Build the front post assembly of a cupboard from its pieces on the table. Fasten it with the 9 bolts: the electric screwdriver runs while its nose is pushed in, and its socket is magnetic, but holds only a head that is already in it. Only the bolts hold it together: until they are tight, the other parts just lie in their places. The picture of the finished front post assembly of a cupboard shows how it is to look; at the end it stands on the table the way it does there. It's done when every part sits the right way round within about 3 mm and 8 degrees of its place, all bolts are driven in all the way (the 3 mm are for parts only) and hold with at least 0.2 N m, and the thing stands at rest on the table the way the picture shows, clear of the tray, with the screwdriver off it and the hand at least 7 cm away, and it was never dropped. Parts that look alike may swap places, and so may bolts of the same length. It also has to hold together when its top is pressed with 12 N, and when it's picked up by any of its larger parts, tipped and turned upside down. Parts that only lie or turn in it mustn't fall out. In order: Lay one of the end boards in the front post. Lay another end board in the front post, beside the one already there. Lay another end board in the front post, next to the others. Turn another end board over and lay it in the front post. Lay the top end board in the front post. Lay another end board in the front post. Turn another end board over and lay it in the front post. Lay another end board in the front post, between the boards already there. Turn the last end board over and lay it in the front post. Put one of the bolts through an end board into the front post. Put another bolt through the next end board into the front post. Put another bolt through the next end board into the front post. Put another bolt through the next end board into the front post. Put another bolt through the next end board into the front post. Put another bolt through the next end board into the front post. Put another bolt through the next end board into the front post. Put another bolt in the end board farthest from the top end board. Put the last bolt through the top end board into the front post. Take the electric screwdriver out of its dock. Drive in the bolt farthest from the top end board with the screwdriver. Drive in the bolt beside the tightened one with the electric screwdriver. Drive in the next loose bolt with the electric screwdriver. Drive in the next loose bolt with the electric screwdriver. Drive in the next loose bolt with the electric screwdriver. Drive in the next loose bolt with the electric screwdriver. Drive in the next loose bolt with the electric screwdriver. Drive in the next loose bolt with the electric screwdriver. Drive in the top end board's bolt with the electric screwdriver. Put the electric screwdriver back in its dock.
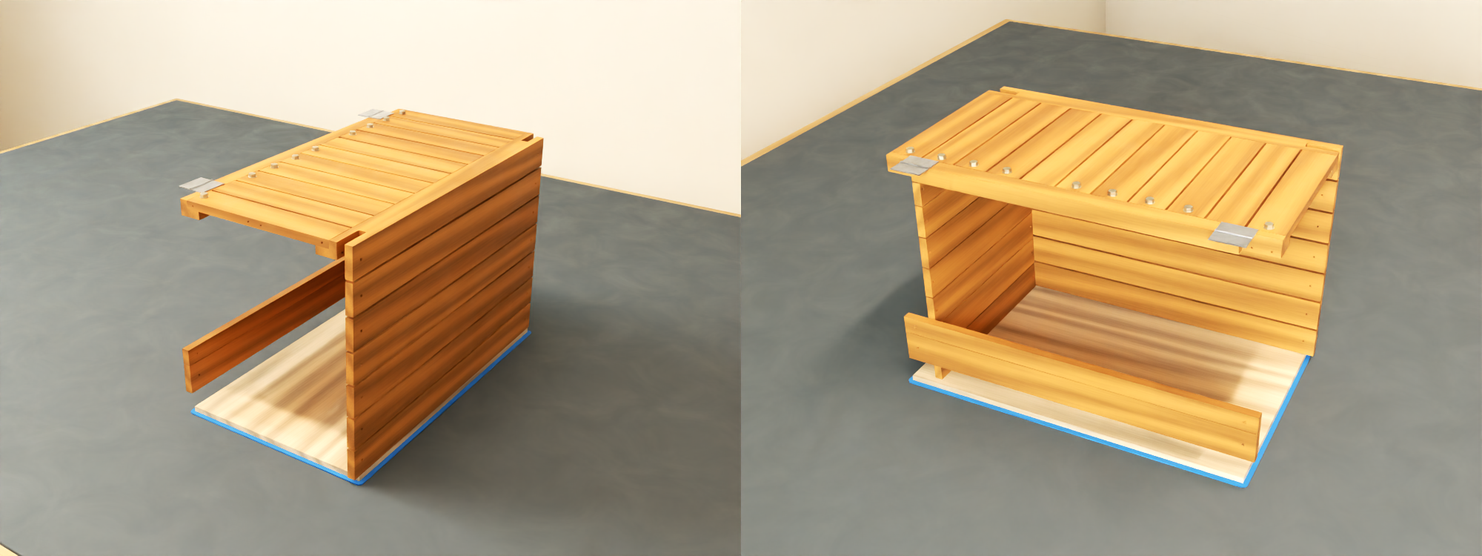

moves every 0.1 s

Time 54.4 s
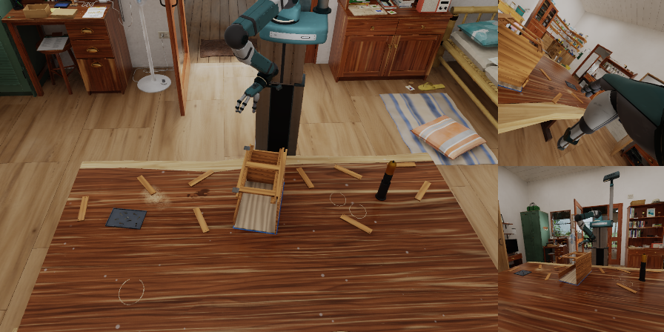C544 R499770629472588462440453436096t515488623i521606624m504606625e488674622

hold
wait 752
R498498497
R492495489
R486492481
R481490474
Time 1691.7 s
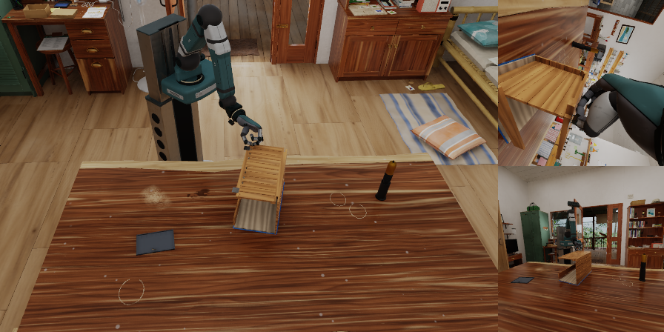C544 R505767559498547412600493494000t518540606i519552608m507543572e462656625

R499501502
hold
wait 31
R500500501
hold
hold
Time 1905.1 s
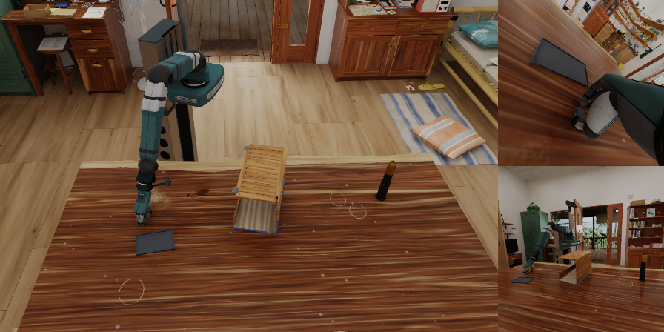C544 R394819500498600495473495404000t518536606i518558608m506543574e414698582

R501488500
R501492500
hold
hold
hold
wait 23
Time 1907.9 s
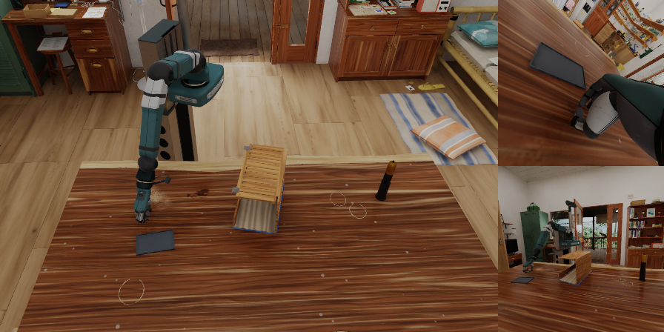C544 R395816500499600495473495404000t518536606i518558608m506543574e414695583

R497497501498501500500
R494494502496503500500i500499500
R493492504495504499500t500501499i500498499m500500499
R494493505495504499500t500501500i500499500m501500500
R495495504496503500500
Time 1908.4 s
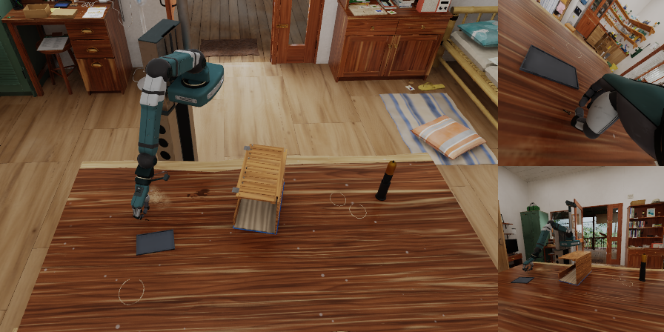C544 R392813501499599487468488406000t518536606i518557608m507543574e413692584

R497498502498501500500m500500501
hold
hold
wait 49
R504503499
R509508498500498500500
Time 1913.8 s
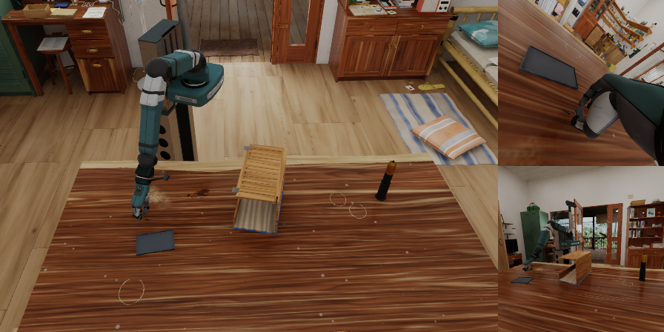C544 R393814501499599486468487406000t518536606i518557608m506543575e413692584

R510511497
R507510498500499500500
R504509499
R503507499
R502507499
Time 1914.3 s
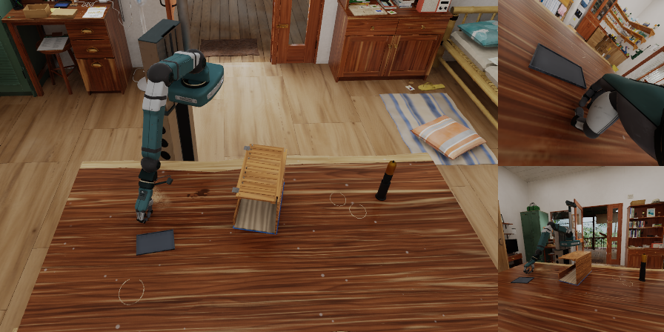C544 R395818500499599486469487406000t518536606i518557608m506543575e414696583

R502508500500500500500
R501506501
hold
R500500500
hold
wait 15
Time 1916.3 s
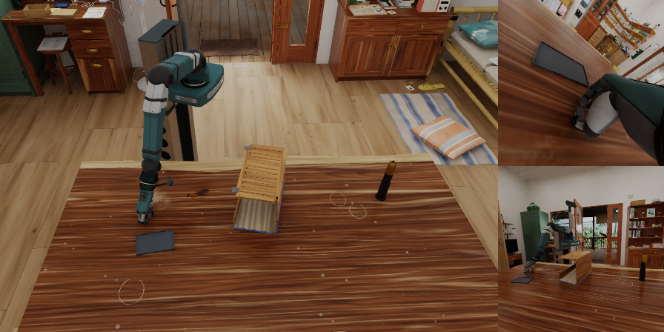C544 R396821500499599486469487406000t518536606i518557608m506543575e414698582

R499498500
R496491501
R492484502500501500500
R491482503500502500500
R492485503
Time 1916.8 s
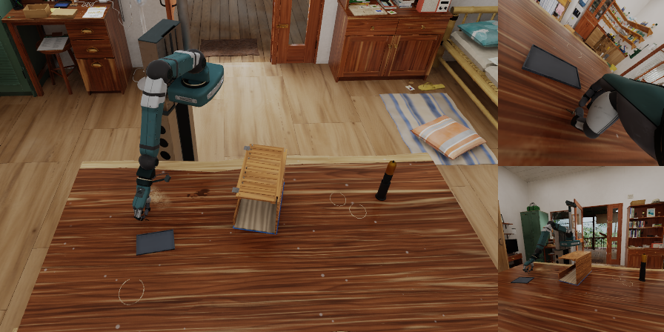C544 R393814501499599486468487406000t518536606i518557608m506543575e413694584

R495491502
hold
hold
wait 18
R501502500
R506506498500499500500
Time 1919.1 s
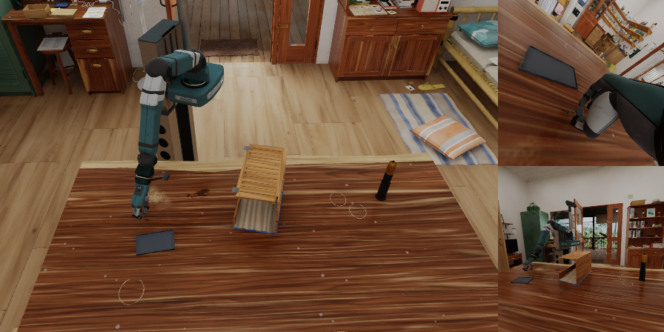C544 R392813502499599487467487406000t518536606i518557608m506543575e413692584

R510510497500498500500
R509510498
R505509499
R502508499
R501508499
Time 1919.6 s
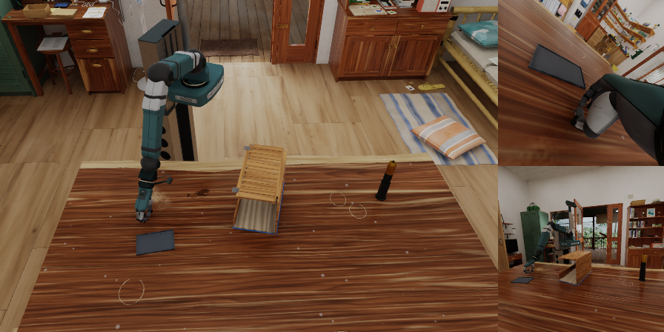C544 R395818501499599487469487406000t518536606i518557608m506543575e414696583

R500508499
R500507500
R500504500
hold
hold
hold
Rt499499501
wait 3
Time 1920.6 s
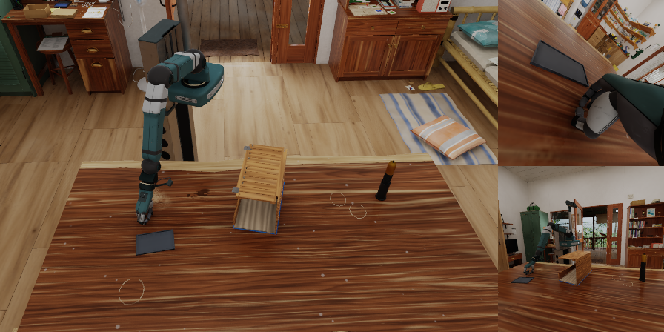C544 R395821500499599487469487406000t518537606i518557608m506543575e414699582

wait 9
Rt500501501i500498500
Rt500504500i501495500
hold
Rt500504500i501495500
R499500500t500503500
Rt500499499i500499499
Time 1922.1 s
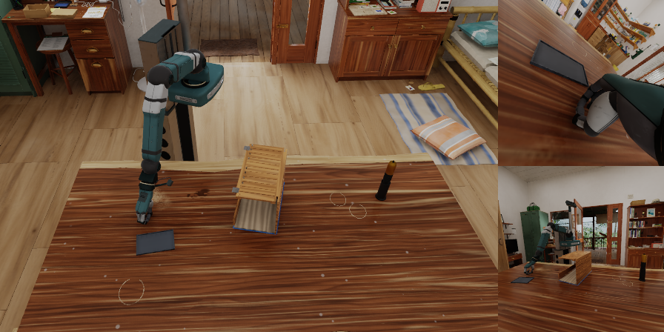C544 R395821500499599486469487406000t518540607i519553609m506543575e414699582

Rt500501498i500498498m500500497
hold
Rt500503499i500497499m500500497
Rm500500497
Rm500500497
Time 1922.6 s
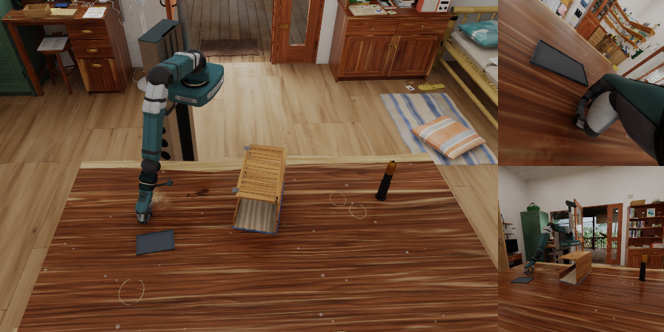C544 R395821500499599486469487406000t517539606i519552608m506544571e414699582

Rt501502499
hold
Rm500500499
hold
hold
R501500500t500502499i500498499
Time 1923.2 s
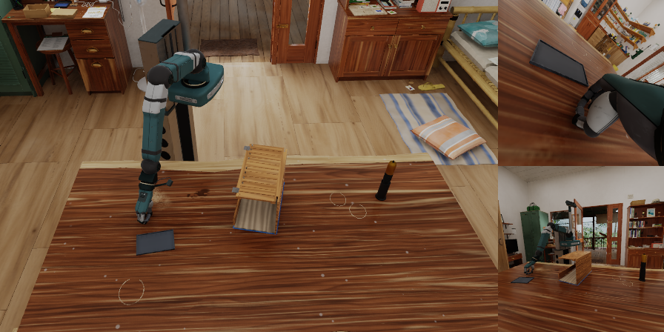C544 R395821500499599487469487406000t518539606i519552608m506544568e414699582

R501499500m500500501
R500497500i500499499
R500495500m500500502
R501493500t500501500
R501492500
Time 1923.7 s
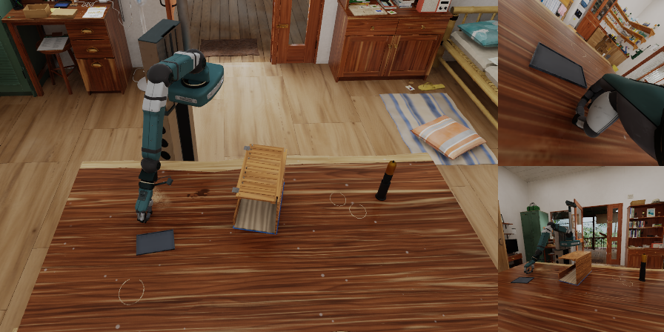C544 R395818500499599486469487406000t518539606i519552608m507543570e414697582

R501494500m500500501
hold
R500500500m500500501
hold
Rm500500501
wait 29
R500499500
R501492501
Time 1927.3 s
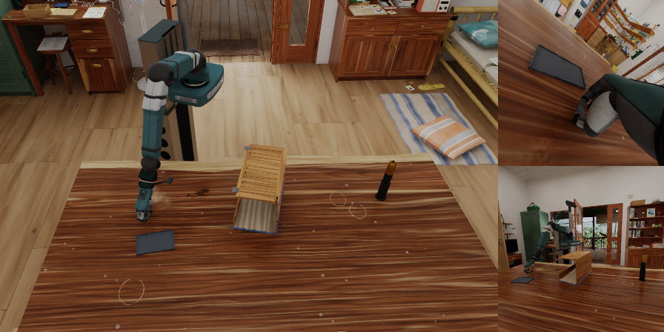C544 R395817500499599486469487406000t518539606i519552608m507543571e414696583

R502484501500499501500
R507475498500497502500
R512470496500495503500
R515469493499493504500
R517470492499492505500
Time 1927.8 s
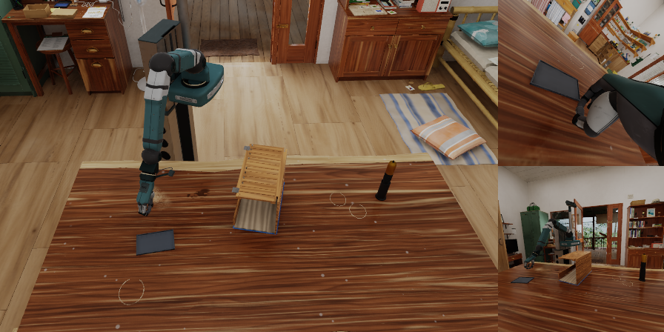C544 R399804499496599485476485404000t518539606i519552608m507543571e417686586

R518469492499492505500
R519468494499492505500
R519468495499492505500
R519468494499492505500
R519468494499492505500
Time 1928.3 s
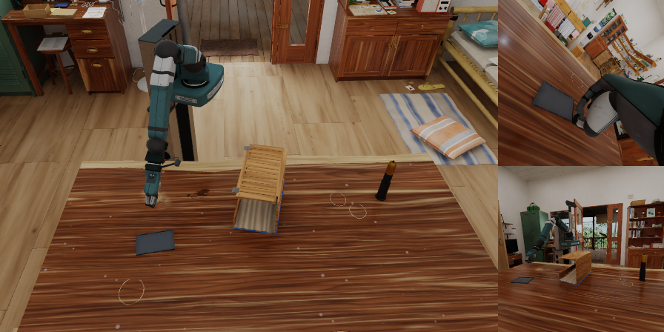C544 R409788495489598482493482402000t518539606i519552608m507543571e423675591

R520467493499492505500
R521467494499491506500
R522468495498491506500
R524471496498490507500
R526473495498489508500
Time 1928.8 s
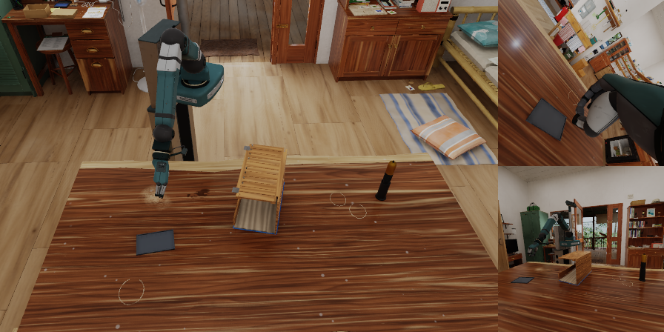C544 R419770492481595477512479403000t518539606i519552608m507543571e429667597

R529478495497488508500
R533484496497487509500
R534490497497487509500
R534494497496487509500
R534497497496487509500
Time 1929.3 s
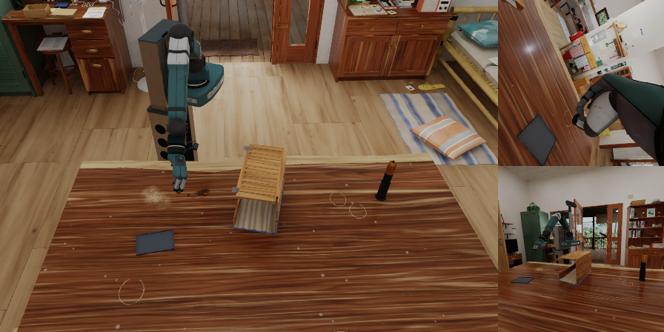C544 R436762489472590466538478410000t518539606i519552608m507543571e436664599

R534499498496487509500
R534500499495488509500
R534500501495488509500
R534501502496488509500
R534502502496488508500
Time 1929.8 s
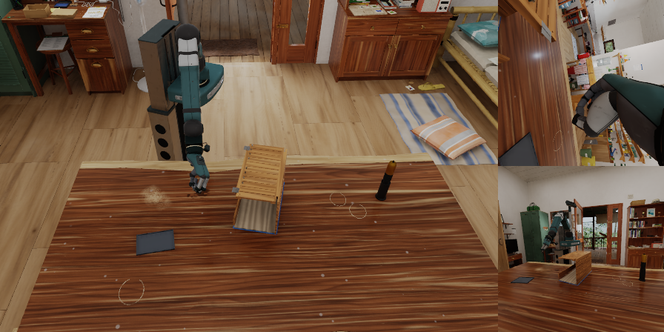C544 R453762488466581453561480423000t518539606i519552608m507543571e443664599

R533501502495489508500
R532500501495489508500
R532499502495489508500
R532500502494489508500
R531501503494490508500
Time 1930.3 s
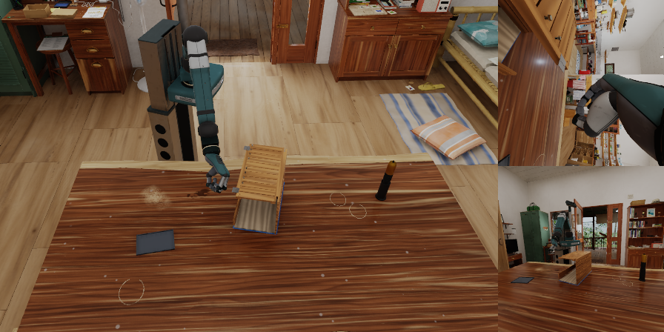C544 R470761487465571438578485439000t518540606i519552608m507543571e450666598

R530502503495490508500
R531503503494490508500
R530503504494490508500
R528501505494491507500
R525501506495492506500
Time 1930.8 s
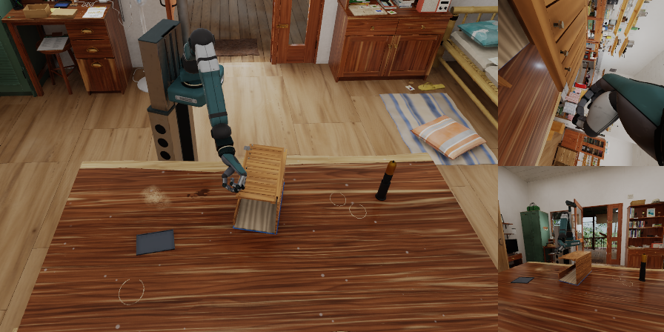C544 R485762488468558426589492455000t518540606i519552608m507543571e456668598

R520503505496494505500
R516505504497495503500
R510507503498497502500
R505508502
R502509501
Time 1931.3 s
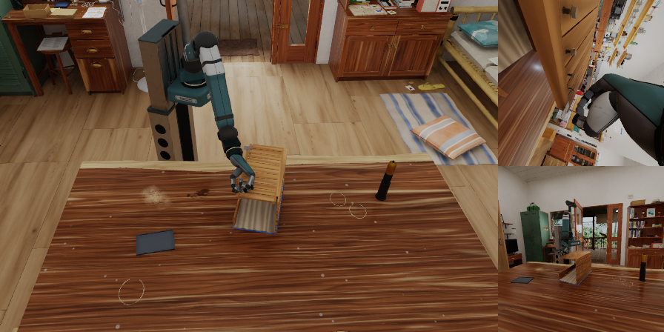C544 R492765490470553421592496462000t518540606i519552608m507543571e459671597

R500509500
R500506500
hold
hold
hold
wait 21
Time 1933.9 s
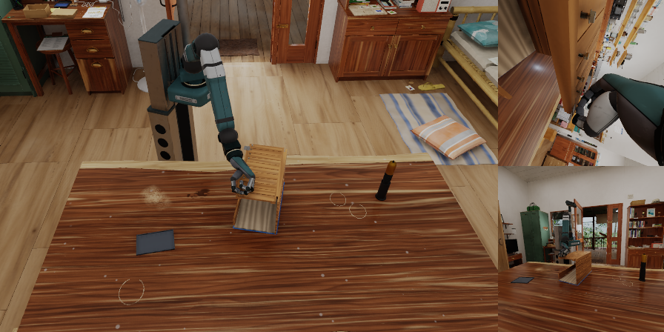C544 R492767490470553421592496462000t518540606i519552608m507543571e460672596

R500495500
R499488501
R499488501
R500494500
hold
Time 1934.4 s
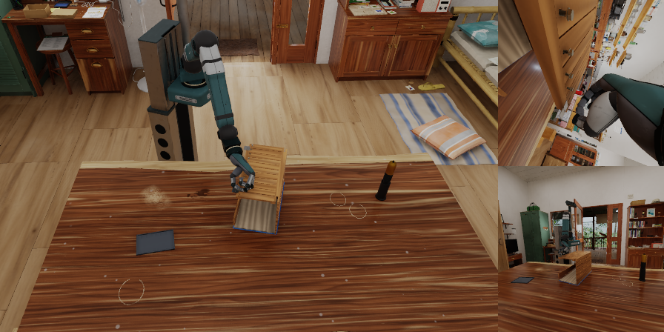C544 R492764490470553421592496462000t518540606i519552608m507543571e459670598

R500500500
hold
hold
hold
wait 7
R499499500
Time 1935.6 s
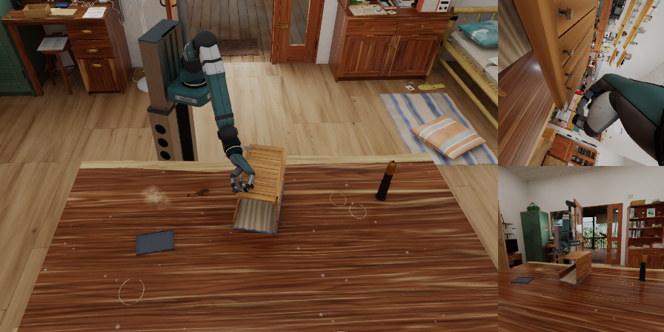C544 R492764490470553421592496462000t518540606i519552608m507543571e459670598

R497499500502502498500
R495499500505504495500
R493498500507505493500
R491498501508507492500
R488499501509508491500
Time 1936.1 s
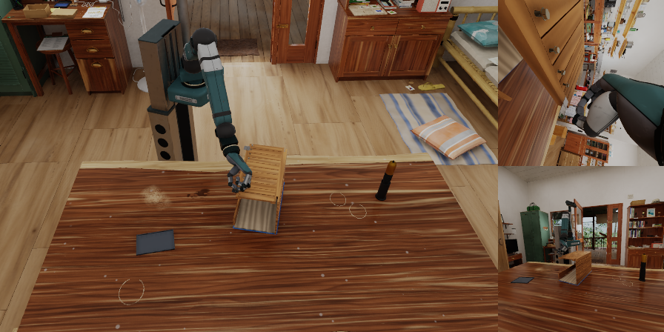C544 R489763491470564430588490453000t518540606i519552608m507543571e457668599

R487499501510509490500
R488499501510510489500
R488499501510510489500
R487499501510511490500
R487500502510511490500
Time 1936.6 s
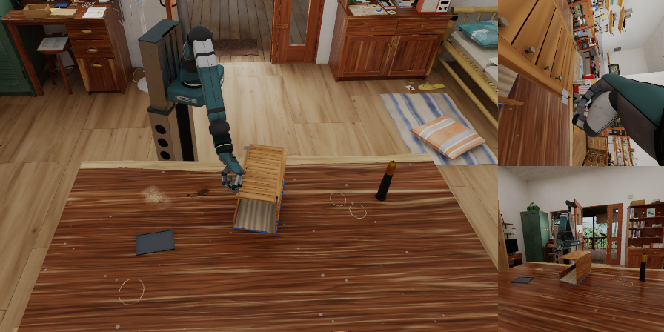C544 R482764492473581449574484435000t518540606i519552608m507543571e454666600

R487501503510511490500
R487502502509512490500
R486505502509512490500
R487509503509512490500
R488514504509512490500
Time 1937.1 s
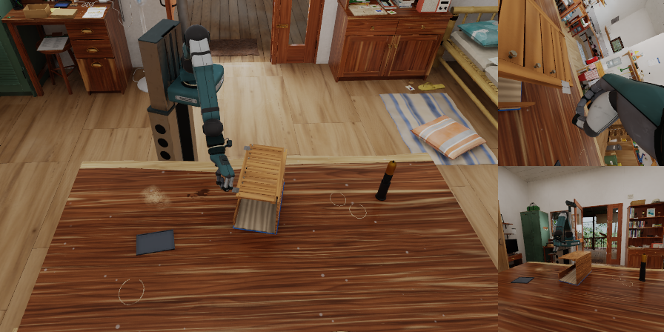C544 R476767495481593468555483418000t518540606i519552608m507543571e451665599

R487522504509512491500
R486531503509513491500
R487540502507512492500
R489546501506510493500
R491549500505509494500
